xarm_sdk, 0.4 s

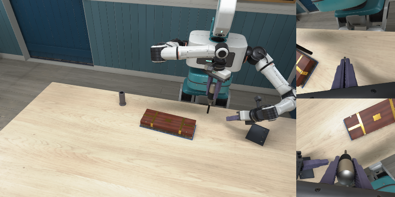R 350 1 230, -1 1 -100, -62 -78 0, 37. L 344 128 71, -48 -52 -70, -47 83 -30, 2. Base. Camera 1331 -130 938, -76 -17 -62, -22 97 0
right.set_servo_cartesian([349.7, 1.1, 229.7, -179.9, 0.6, -38.4])
right.set_gripper_position(246)
left.set_servo_cartesian([344.3, 128.2, 70.9, -157.0, -40.1, -165.8])
left.set_gripper_position(10)
base.move(0.0, 0.0, 0.0)

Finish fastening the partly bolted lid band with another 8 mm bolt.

right.set_servo_cartesian([349.7, 1.0, 230.8, -179.8, 0.6, -38.4])
right.set_gripper_position(0)
left.set_servo_cartesian([350.3, 65.4, 58.8, -159.0, -58.6, -156.0])
left.set_gripper_position(0)
base.move(-0.1, 0.0, 0.0)
